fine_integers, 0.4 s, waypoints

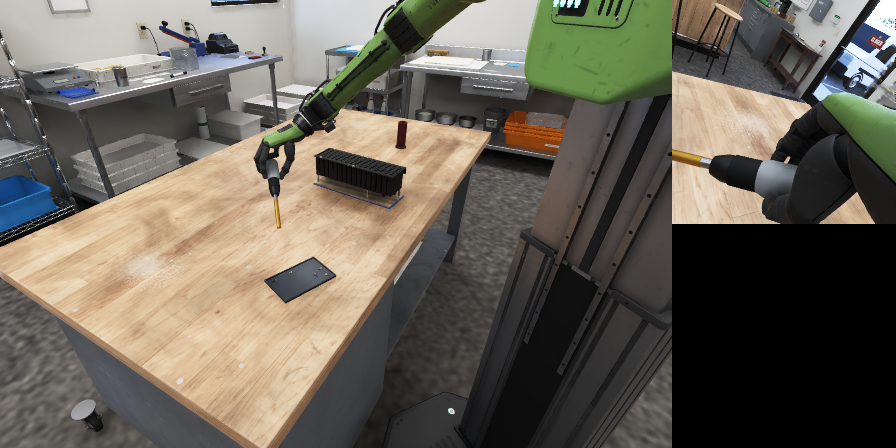R 303 -621 186, 29 5 -95, 95 -9 29, 27, tips 15 23 124, 24 67 126, 6 65 126, -10 43 56. Base. Camera 518 276 606, -34 -77 -54, -91 41 0
30300,-62130,18637,21733,19998,3790,2748,1541,2341,12411,2403,6657,12609,583,6521,12597,-993,4312,5557,0,0,0

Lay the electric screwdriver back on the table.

30393,-62162,15844,21731,20067,3832,1262,1783,4606,11751,2266,5516,12283,607,5619,12283,-989,4218,5641,1,0,5
